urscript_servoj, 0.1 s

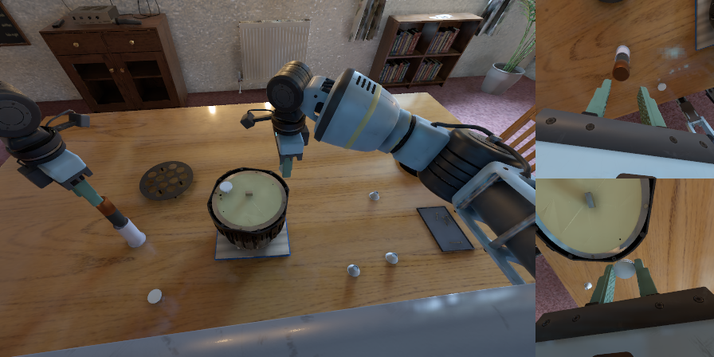R joints 92 20 -71 83 73 -102 -31, 534 -101 218, 0 -1 -100, 100 -1 0, 31. L joints 109 59 -93 101 91 -88 6, 483 336 240, 0 0 -100, -59 -81 0, 42. Torso joints 472. Base. Camera 147 -9 628, 65 -8 -75, -12 -99 0
servoj([1.6069, 0.3557, -1.2340, 1.4476, 1.2796, -1.7763, -0.5478]) # right
rq_move(184) # right
servoj([1.9109, 1.0256, -1.6208, 1.7665, 1.5825, -1.5440, 0.1079]) # left
rq_move(159) # left
set_torso([0.472])
set_base([0.000, 0.000, 0.0000])

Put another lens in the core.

servoj([1.6278, 0.2247, -1.2445, 1.3065, 1.2593, -1.7571, -0.5898]) # right
rq_move(255) # right
